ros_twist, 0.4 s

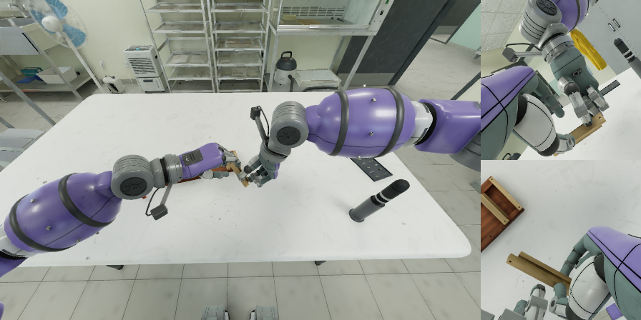R 414 -7 911, -26 71 -66, 36 -56 -74, 3, tips 18 33 107, 18 57 108, 7 45 63, -10 43 56. L 426 26 955, 34 -52 -78, -30 73 -62, 16, tips 15 -25 124, 15 -68 125, 6 -43 74, -10 -40 66. Base. Head 0 50. Camera 164 0 1307, 64 0 -77, 0 -100 0

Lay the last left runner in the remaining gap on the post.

right_twist: {linear: {x: 0.000, y: 0.000, z: 0.000}, angular: {x: 0.00, y: 0.00, z: 0.00}}
right_gripper: {position: 0.000}
right_thumb: {thumb_x: 0.000, thumb_y: 0.000, thumb_z: 0.000}
right_index: {index_x: 0.000, index_y: 0.000, index_z: 0.000}
right_middle: {middle_x: 0.000, middle_y: 0.000, middle_z: 0.000}
right_ring: {ring_x: 0.000, ring_y: 0.000, ring_z: 0.000}
left_twist: {linear: {x: 0.019, y: -0.015, z: -0.032}, angular: {x: -0.04, y: 0.07, z: 0.11}}
left_gripper: {position: 0.016}
left_thumb: {thumb_x: 0.000, thumb_y: 0.000, thumb_z: 0.000}
left_index: {index_x: 0.000, index_y: 0.000, index_z: 0.000}
left_middle: {middle_x: 0.000, middle_y: 0.000, middle_z: 0.000}
left_ring: {ring_x: 0.000, ring_y: 0.000, ring_z: 0.000}
cmd_vel: {linear: {x: 0.000, y: 0.000}, angular: {z: 0.000}}
head: {pan: 0.00, tilt: 0.00}
